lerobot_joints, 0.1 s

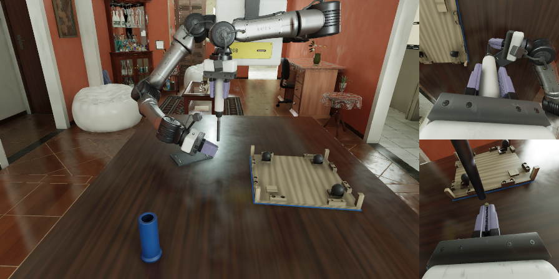R joints 21 39 -41 90 -69 50 -80, 486 -154 84, 16 92 -36, 98 -17 0, 2. L joints 94 -3 -99 80 94 -81 -113, 486 -137 286, 3 -1 -100, -27 -96 1, 30. Torso joints 383. Base. Camera 1295 -159 466, -92 -1 -39, -1 100 1
{"right_j1.pos": 20.9, "right_j2.pos": 39.3, "right_j3.pos": -40.6, "right_j4.pos": 89.9, "right_j5.pos": -69.1, "right_j6.pos": 50.1, "right_j7.pos": -80.4, "right_grip.pos": 2, "left_j1.pos": 93.9, "left_j2.pos": -3.3, "left_j3.pos": -98.9, "left_j4.pos": 80.3, "left_j5.pos": 93.9, "left_j6.pos": -81.1, "left_j7.pos": -112.7, "left_grip.pos": 32, "t1.pos": 383.5, "forward.pos": 0.0, "left.pos": 0.0, "turn_left.pos": 0.0}

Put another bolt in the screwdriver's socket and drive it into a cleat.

{"right_j1.pos": 20.9, "right_j2.pos": 39.3, "right_j3.pos": -40.6, "right_j4.pos": 89.9, "right_j5.pos": -69.1, "right_j6.pos": 50.1, "right_j7.pos": -80.4, "right_grip.pos": 0, "left_j1.pos": 93.1, "left_j2.pos": -3.5, "left_j3.pos": -99.3, "left_j4.pos": 79.7, "left_j5.pos": 93.2, "left_j6.pos": -80.6, "left_j7.pos": -112.9, "left_grip.pos": 1, "t1.pos": 383.5, "forward.pos": 0.0, "left.pos": -0.1, "turn_left.pos": 0.0}
